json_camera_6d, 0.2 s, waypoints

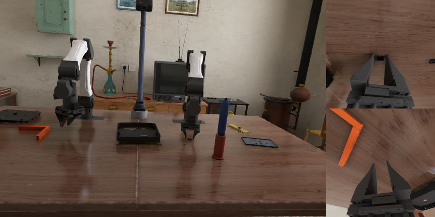R -450 70 1040, -6 97 23, 55 -17 82, 31. L 127 136 1085, -7 97 24, 99 10 -13, 31. Camera 386, 7 -97 -23
{"right": {"position": [-0.450, 0.070, 1.040], "rotation": [-0.834, -0.175, 0.524, 0.549, -0.166, 0.819], "gripper": 0.031}, "left": {"position": [0.127, 0.136, 1.085], "rotation": [0.147, -0.228, 0.963, 0.987, 0.101, -0.127], "gripper": 0.031}}

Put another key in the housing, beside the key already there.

{"right": {"position": [-0.450, 0.070, 1.040], "rotation": [-0.834, -0.175, 0.523, 0.549, -0.164, 0.820], "gripper": 0.031}, "left": {"position": [0.127, 0.136, 1.085], "rotation": [0.147, -0.228, 0.963, 0.987, 0.101, -0.127], "gripper": 0.026}}
